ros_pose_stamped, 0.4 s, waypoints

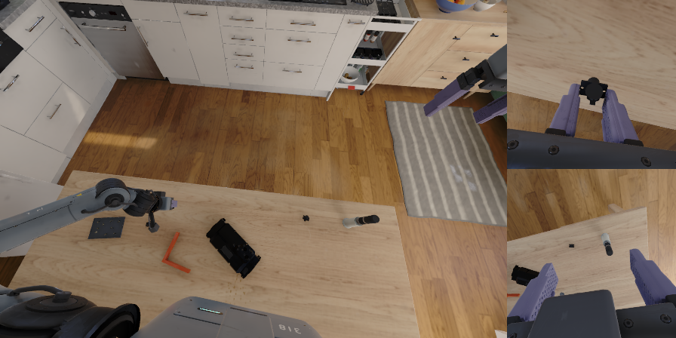R 540 -377 573, 0 0 -100, 0 -100 0, 94. L 287 395 116, 17 3 -99, -16 99 0, 30. Base. Head 10 68. Camera 216 10 863, 37 7 -93, 18 -98 0
right_pose: {position: {x: 0.5399, y: -0.3771, z: 0.5730}, orientation: {x: 1.000, y: 0.000, z: 0.000, w: 0.001}}
right_gripper: {position: 0.0940}
left_pose: {position: {x: 0.2874, y: 0.3946, z: 0.1161}, orientation: {x: -0.081, y: 0.993, z: 0.006, w: 0.084}}
left_gripper: {position: 0.0305}
base: {forward: 0.0000, left: 0.0000, turn_left: 0.000}
head: {pan: 0.176, tilt: 1.185}

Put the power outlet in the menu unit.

right_pose: {position: {x: 0.5399, y: -0.3772, z: 0.5731}, orientation: {x: 1.000, y: 0.000, z: 0.000, w: 0.001}}
left_pose: {position: {x: 0.2895, y: 0.2535, z: 0.1027}, orientation: {x: 0.128, y: 0.977, z: -0.006, w: 0.173}}
left_gripper: {position: 0.0003}
base: {forward: 0.0001, left: 0.0000, turn_left: 0.000}
head: {pan: 0.179, tilt: 1.186}
